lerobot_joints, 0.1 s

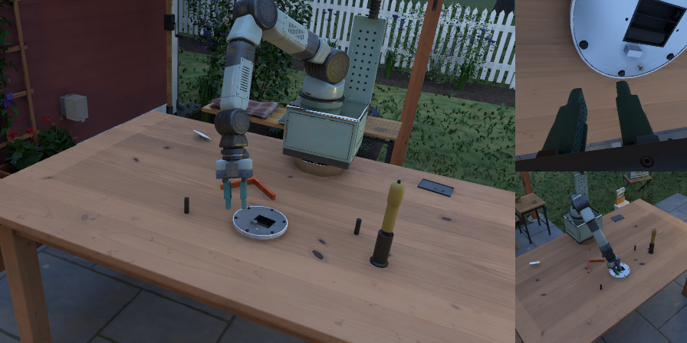R joints 32 58 24 99 3 13 -40, 547 -99 79, 31 26 -92, -30 94 17, 32. Camera 1514 310 696, -84 -31 -44, -38 92 8
{"j1.pos": 32.2, "j2.pos": 58.0, "j3.pos": 23.9, "j4.pos": 99.4, "j5.pos": 2.9, "j6.pos": 12.9, "j7.pos": -39.6, "grip.pos": 34}

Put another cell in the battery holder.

{"j1.pos": 41.3, "j2.pos": 60.7, "j3.pos": 30.5, "j4.pos": 99.1, "j5.pos": 9.7, "j6.pos": 12.1, "j7.pos": -35.6, "grip.pos": 34}
